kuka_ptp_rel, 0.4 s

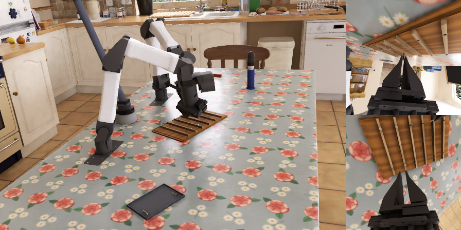R joints 20 14 100 60 66 43, 332 -100 855, -5 41 -91, 38 85 36, 12. L joints 39 -16 141 14 71 -22, 277 72 821, 28 -65 -71, 93 38 2, 6. Camera 767 -1321 1389, -34 86 -38, 94 34 -7

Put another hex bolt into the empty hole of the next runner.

R: PTP_REL {A1 11.76, A2 -7.38, A3 8.21, A4 -8.83, A5 14.43, A6 6.31}
L: PTP_REL {A1 1.03, A2 0.81, A3 2.00, A4 -2.91, A5 0.38, A6 1.06}
L: GRIP(3.5)
